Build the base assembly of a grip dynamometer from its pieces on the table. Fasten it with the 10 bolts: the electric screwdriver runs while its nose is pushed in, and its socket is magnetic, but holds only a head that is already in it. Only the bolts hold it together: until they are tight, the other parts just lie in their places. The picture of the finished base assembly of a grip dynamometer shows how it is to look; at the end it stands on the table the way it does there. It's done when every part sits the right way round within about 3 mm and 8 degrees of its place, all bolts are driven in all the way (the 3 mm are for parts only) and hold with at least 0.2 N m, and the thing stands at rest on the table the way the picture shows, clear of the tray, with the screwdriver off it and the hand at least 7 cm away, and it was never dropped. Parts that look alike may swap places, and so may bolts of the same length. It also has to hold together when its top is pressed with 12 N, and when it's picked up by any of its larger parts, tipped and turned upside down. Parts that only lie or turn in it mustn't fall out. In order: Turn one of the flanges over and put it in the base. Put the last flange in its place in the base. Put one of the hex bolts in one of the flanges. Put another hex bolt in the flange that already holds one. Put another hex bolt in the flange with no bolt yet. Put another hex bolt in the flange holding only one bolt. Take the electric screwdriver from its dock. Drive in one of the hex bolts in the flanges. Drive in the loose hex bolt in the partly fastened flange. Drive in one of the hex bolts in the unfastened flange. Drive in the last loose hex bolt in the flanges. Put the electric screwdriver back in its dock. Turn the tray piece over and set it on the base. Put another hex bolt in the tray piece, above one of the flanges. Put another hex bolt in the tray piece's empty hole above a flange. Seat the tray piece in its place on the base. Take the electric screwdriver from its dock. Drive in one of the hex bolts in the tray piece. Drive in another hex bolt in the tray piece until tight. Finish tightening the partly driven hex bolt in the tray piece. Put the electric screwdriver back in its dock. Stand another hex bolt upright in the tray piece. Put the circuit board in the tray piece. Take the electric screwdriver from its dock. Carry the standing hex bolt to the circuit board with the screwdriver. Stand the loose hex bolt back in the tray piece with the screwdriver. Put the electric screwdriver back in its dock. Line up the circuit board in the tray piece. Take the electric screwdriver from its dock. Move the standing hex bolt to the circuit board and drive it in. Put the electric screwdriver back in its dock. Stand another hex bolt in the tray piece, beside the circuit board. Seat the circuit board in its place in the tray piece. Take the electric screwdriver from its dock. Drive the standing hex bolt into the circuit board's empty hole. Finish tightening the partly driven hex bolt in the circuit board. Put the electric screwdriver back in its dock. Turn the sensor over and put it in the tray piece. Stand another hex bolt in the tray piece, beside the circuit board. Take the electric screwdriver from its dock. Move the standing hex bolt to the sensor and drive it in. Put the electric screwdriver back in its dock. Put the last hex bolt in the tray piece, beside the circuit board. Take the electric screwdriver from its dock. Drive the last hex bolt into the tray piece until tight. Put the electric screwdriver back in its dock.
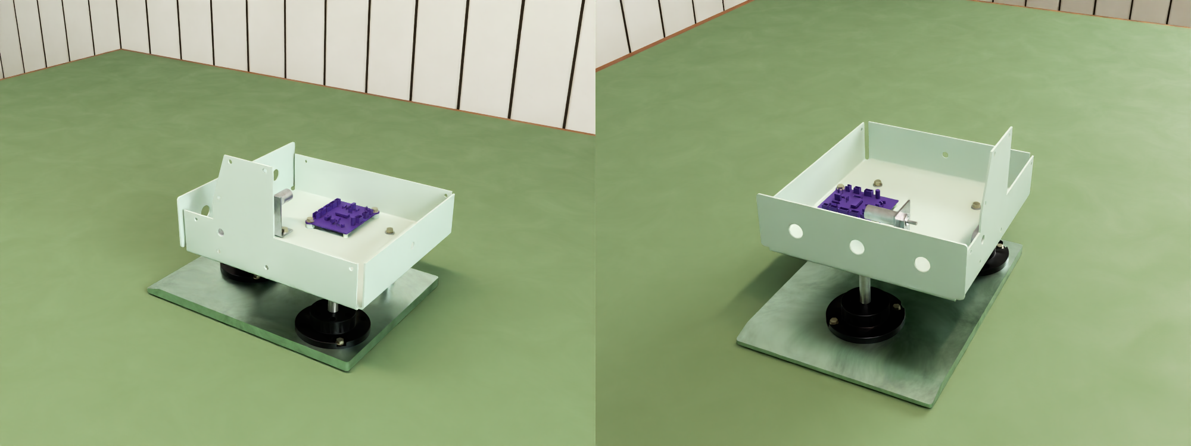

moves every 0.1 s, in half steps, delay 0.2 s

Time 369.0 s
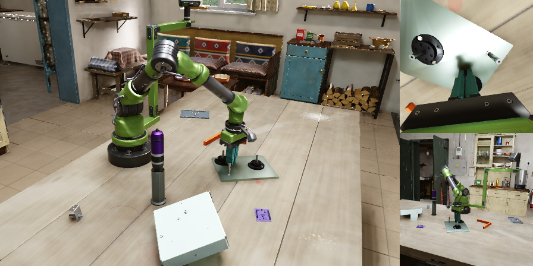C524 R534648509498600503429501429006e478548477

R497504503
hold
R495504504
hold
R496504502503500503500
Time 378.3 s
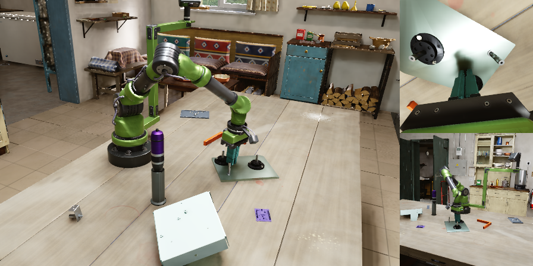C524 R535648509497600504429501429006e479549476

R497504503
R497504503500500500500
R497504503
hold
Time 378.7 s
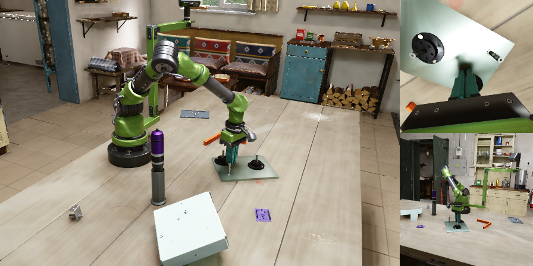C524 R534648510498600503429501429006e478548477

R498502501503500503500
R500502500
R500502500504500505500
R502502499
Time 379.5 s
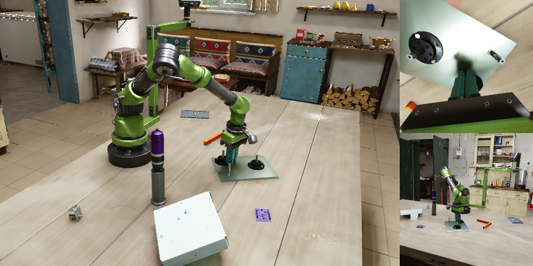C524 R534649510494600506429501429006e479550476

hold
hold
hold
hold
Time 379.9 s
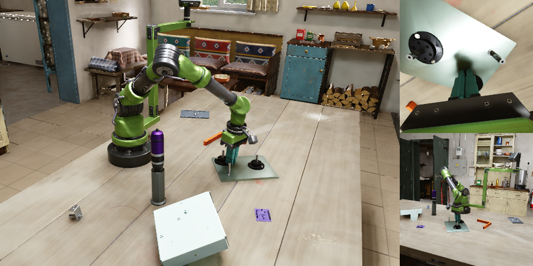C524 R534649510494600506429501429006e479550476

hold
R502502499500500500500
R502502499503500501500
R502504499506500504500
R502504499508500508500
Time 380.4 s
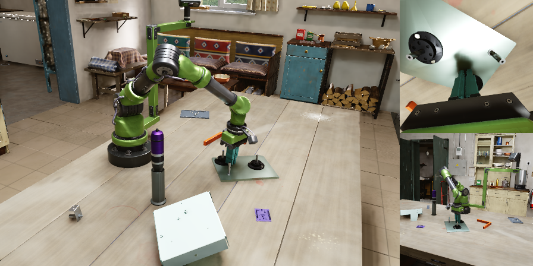C524 R534649510494600507429500429006e479550475

R500504500510500509515
R500504500506500504504
R500500500
R502488499
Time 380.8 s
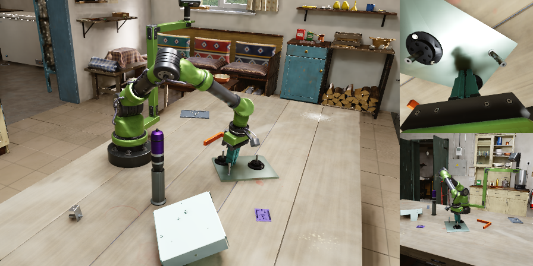C524 R534649510488599513429501429006e480553474

R501476497500500500507
R500470500
R501476502
R501488502
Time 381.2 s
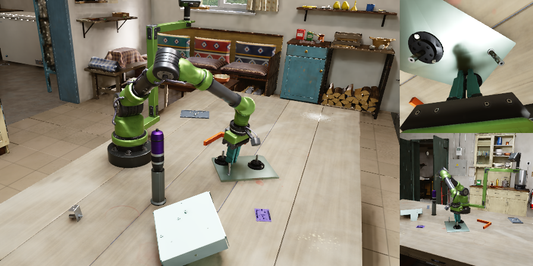C524 R534645510488599513429501429010e479551474

hold
hold
hold
hold
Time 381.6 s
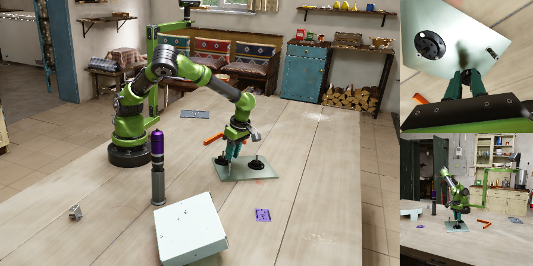C524 R534643510489599513430501429024e478550475

hold
hold
hold
hold
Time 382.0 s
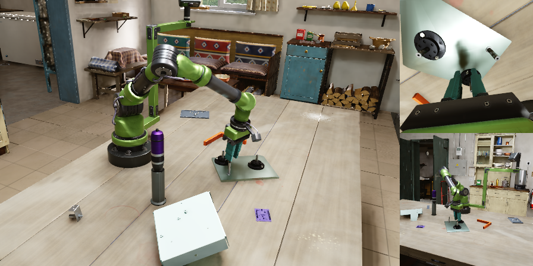C524 R534643510489599513430501429024e478550475

hold
hold
hold
hold
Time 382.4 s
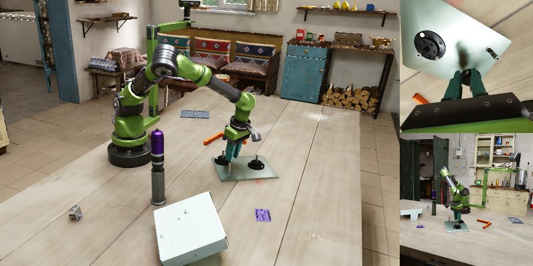C524 R534643510489599513430501429024e478550475

hold
hold
hold
hold
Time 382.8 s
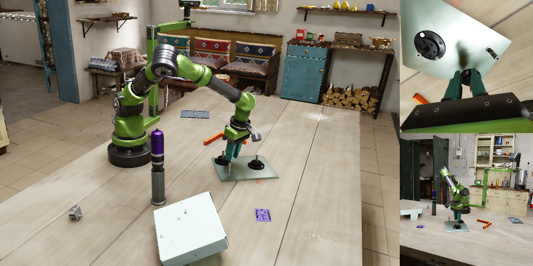C524 R534643510489599513430501429024e478550475

hold
hold
hold
hold
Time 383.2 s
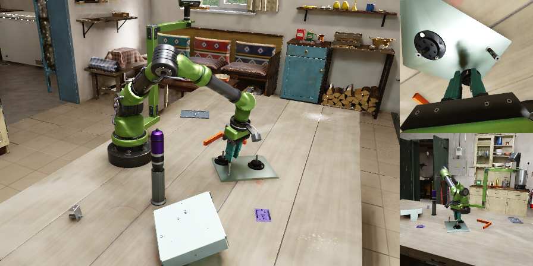C524 R534643510489599513430501429024e478550475

hold
hold
hold
hold
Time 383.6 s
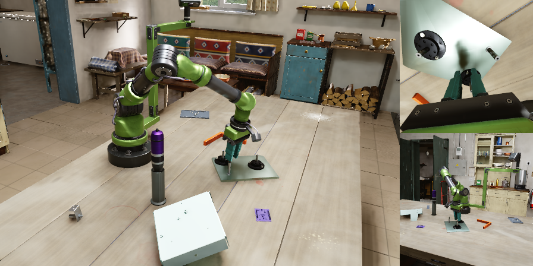C524 R534643510489599513430501429024e478550475

hold
hold
hold
hold
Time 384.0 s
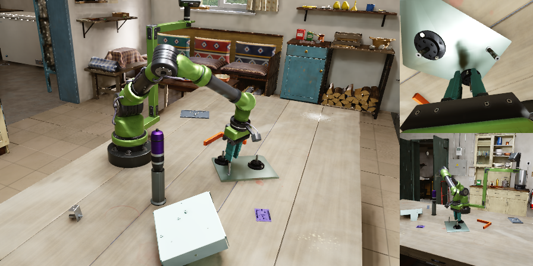C524 R534643510489599513430501429024e478550475

hold
hold
hold
hold
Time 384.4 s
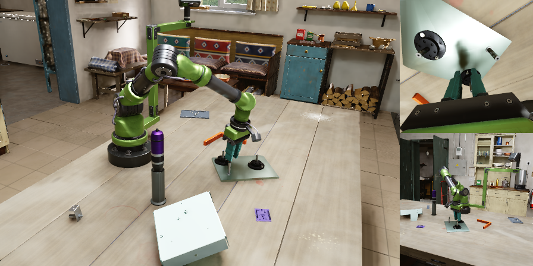C524 R534643510489599513430501429024e478550475

hold
hold
hold
hold
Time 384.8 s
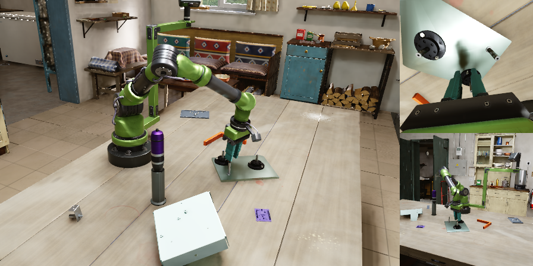C524 R534643510489599513430501429024e478550475

hold
hold
hold
hold
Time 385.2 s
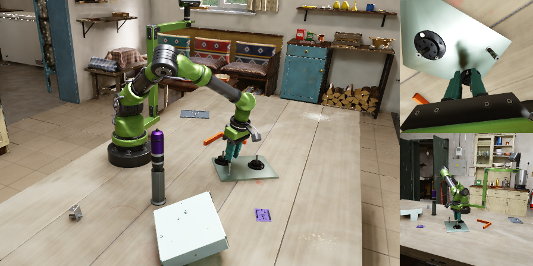C524 R534643510489599513430501429024e478550475

hold
hold
hold
hold
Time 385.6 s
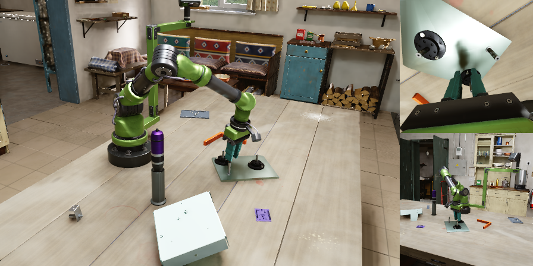C524 R534643510489599513430501429024e478550475

hold
hold
hold
hold
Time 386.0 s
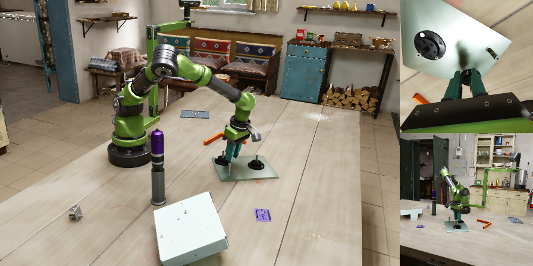C524 R534643510489599513430501429024e478550475

hold
hold
hold
hold
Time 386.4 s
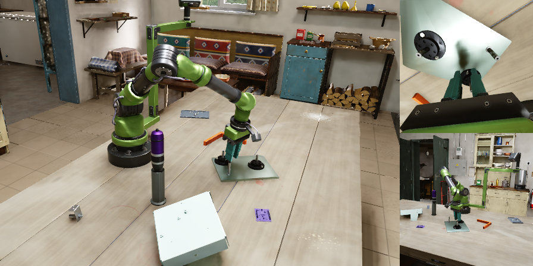C524 R534643510489599513430501429024e478550475

hold
hold
hold
hold
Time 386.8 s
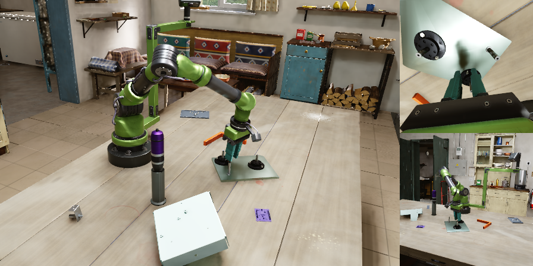C524 R534643510489599513430501429024e478550475

hold
hold
hold
hold
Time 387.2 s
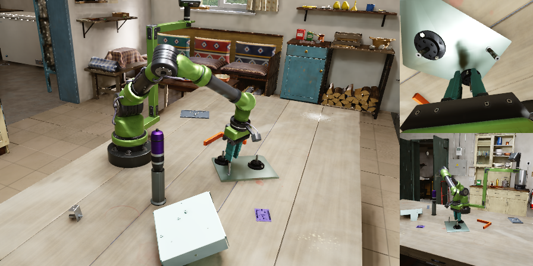C524 R534643510489599513430501429024e478550475

hold
hold
hold
hold
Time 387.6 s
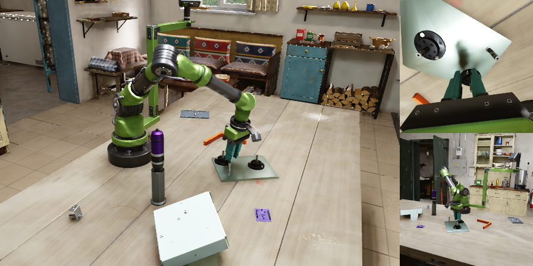C524 R534643510489599513430501429024e478550475

hold
hold
hold
hold
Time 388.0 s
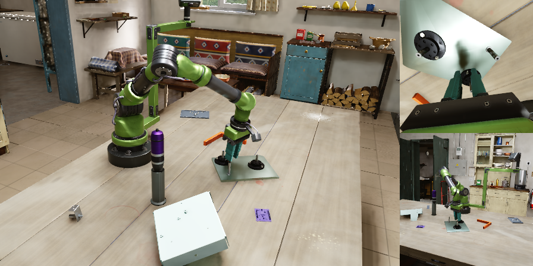C524 R534643510489599513430501429024e478550475

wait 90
R499496498
R500482496498506501500
R500464489497512503503
R492450482497528508500
R483446477494546511506
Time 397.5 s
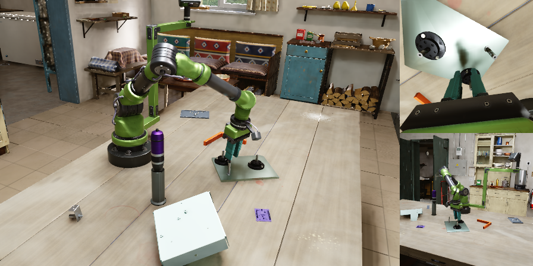C524 R534639509488599512427499432024e477548476

R477442473493556514500
R474438470492560517503
R475436467490562517500e468468522
R476436469488562518503
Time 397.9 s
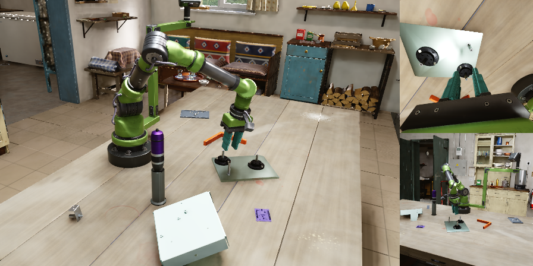C524 R530627503483598513407489465033e470540480

R476440469488562518500
R476444469486560517503
R474446470486560517500
R473448468485562515503
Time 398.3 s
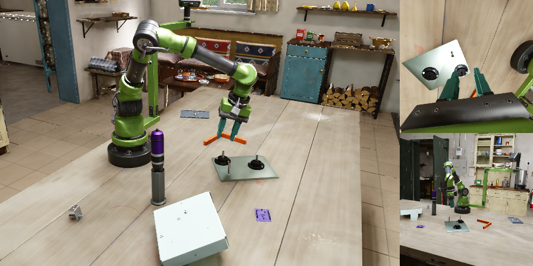C524 R524613495477596513405475516039e464534486

R473454468487562514500
R474458470487560514500
R475464472485560515500
R473468473484562513505
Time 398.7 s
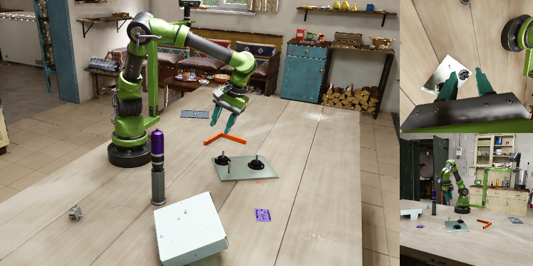C524 R519603489473595515425470559042e460530492

R473474473484562513500e484490513
R473480473483560512500
R474486474483560512500
R473490477485562511505
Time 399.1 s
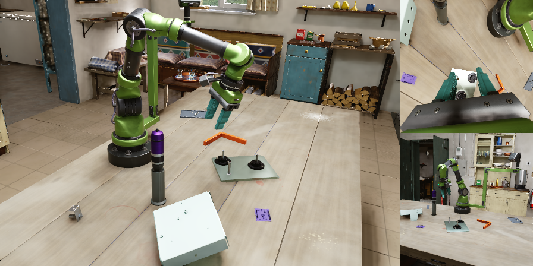C524 R514598484472595516457473586047e457527496

R472494475485562511500
R470498476485562511500
R471502478485562511500
R471502478485562511504
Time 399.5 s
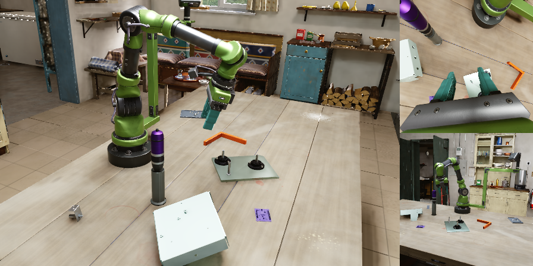C524 R507597478473594518502482598052e454525499

R471500478487562510500
R472500475488562512500
R472500475486562513500
R473500477485562511504
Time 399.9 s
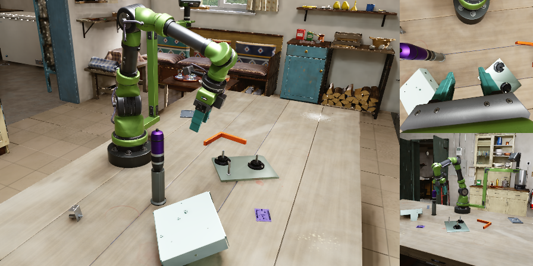C524 R501597473474594521547493588056e452524502

R473498479482562510500
R472496480482562510500
R472494480484562509500
R471494478483562507500
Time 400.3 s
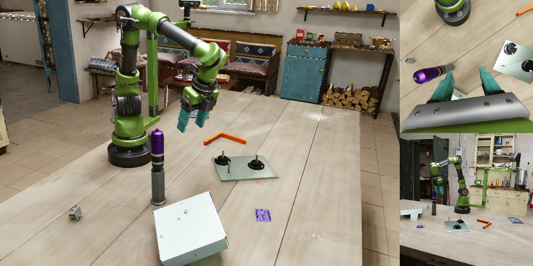C524 R495597469477595521582507557060e450523505

R473492477483562507500
R473492479483562505505
R472492480483562505500
R470490480482562503500
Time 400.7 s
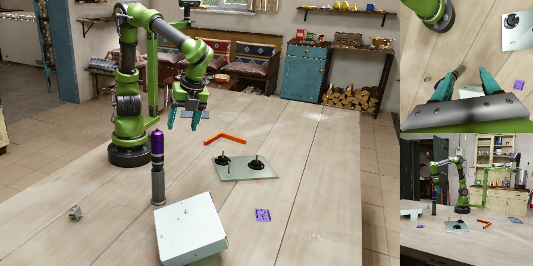C524 R489595464482597518598516514060e448522509

R472486480481562502500
R472484481480562500497
R473486483482562499500
R471488484484562498500
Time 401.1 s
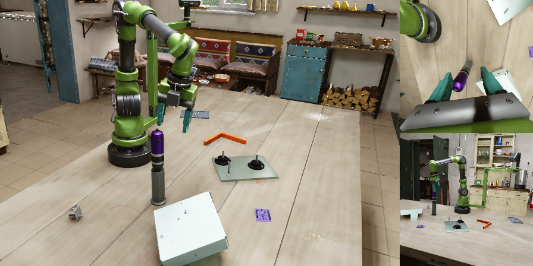C524 R483592460488599512593515466065e445521515

R473486483485564496500
R472484481484562494500
R475486482487558495500
R476490484491552493500
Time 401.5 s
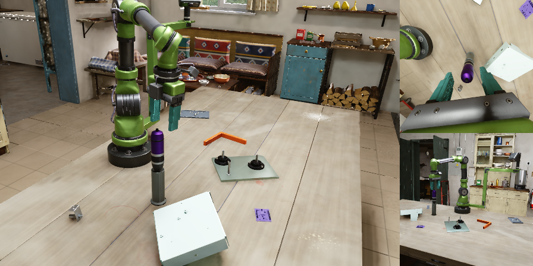C524 R476589456496600503564505423062e443521521

R483500490493536494500
R491512493497520497500
R497512497
R500506500500502500500
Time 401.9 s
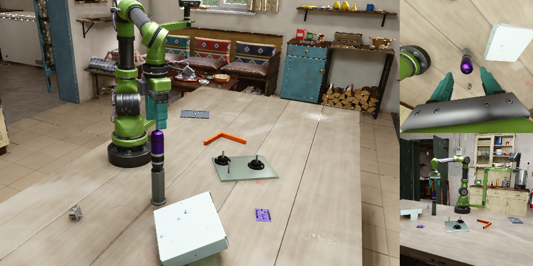C524 R473590454500600499545500410062e442521524

hold
hold
R500500500
hold
hold
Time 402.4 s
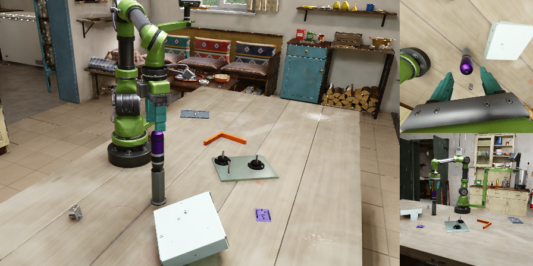C524 R473590454500600499544500410062e442521524

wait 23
R500502500500500500503
R503516501
R505536502500500500495
R505554502
R504564500500500500486
R503568501
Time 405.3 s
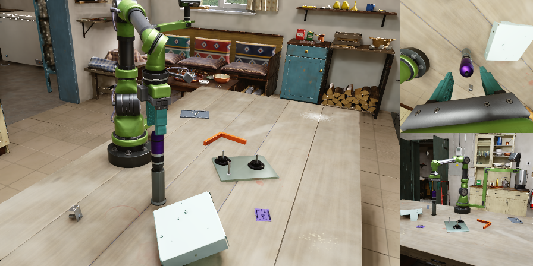C524 R474597454500600499544500410065e442521523

R500564500500500500487
R502550499
R502534499
R502518499
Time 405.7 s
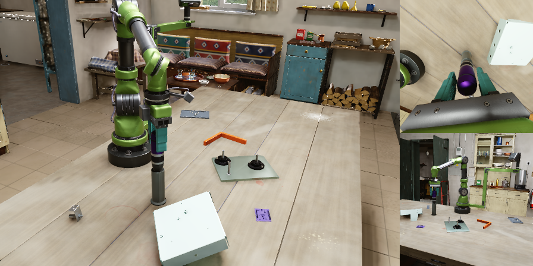C524 R474609454500600500544500410048e443521518

R500506500
hold
R500498500500500500460
R500500500500500500460
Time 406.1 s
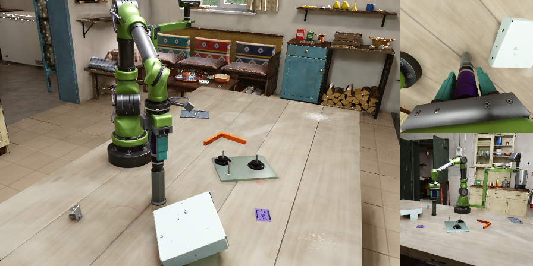C524 R475612454500600500544500410048e443521517

R500500500500500500460
R498500501500500500460
R500500500500500500490
R500500500500500500490
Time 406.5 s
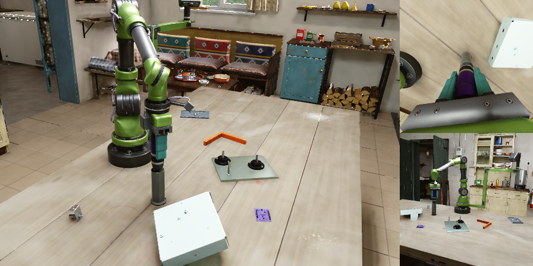C524 R475612454500600500545500410038e443521517

R500500500500500500490
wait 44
R500486500
R500466500
R499440498
R498428496
R499424498
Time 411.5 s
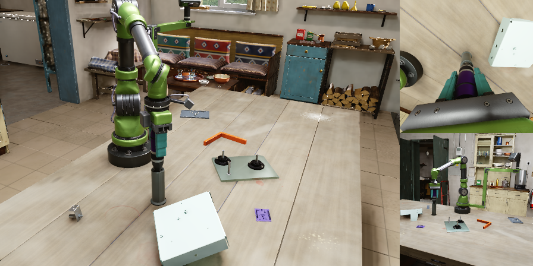C524 R475608454500600500545500410038e443521519

R502424499
R504422500
R511422504498498501500
R535444515497488499500
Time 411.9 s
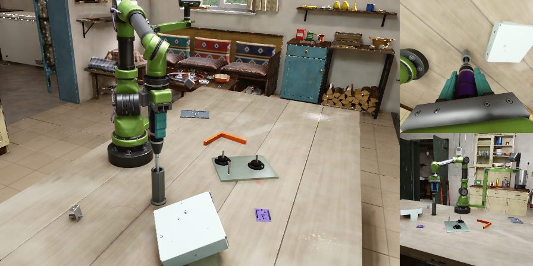C524 R475590454500600500545500410038e442521523

R567476530498476496500
R586502543498470496500
R591514548497470497500
R588518551496470495500
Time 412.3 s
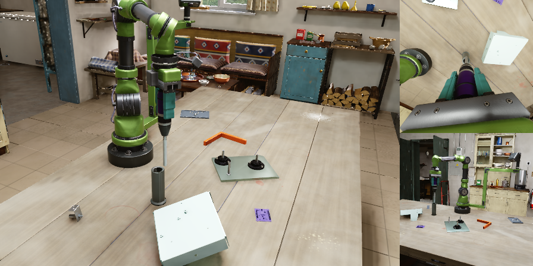C524 R487583460501600498557498418038e442521524

R585520555496468495500
R582520558496470495500
R580520559497470497500
R579516562497470497500
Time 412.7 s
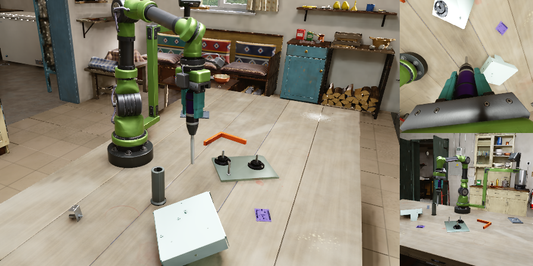C524 R503587470504600496572494431038e443521523

R578514564497472497500
R573514569497472497500
R572516571494472496500
R570516576494472496500
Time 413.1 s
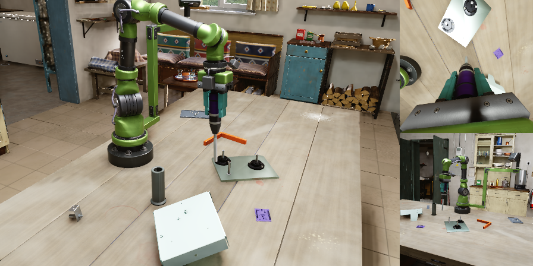C524 R522592485507600494586491450038e447521519

R568518582495472498500
R563516584495472498500
R559514586495472498500
R553516577497474497500
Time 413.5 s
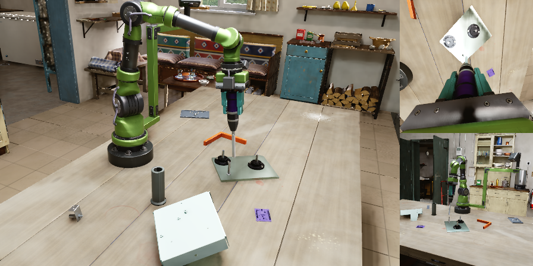C524 R536596502510599492595488470038e455522514

R548520564497478497500
R535524540497486499500
R520528515
R508522499500498500500e513506486
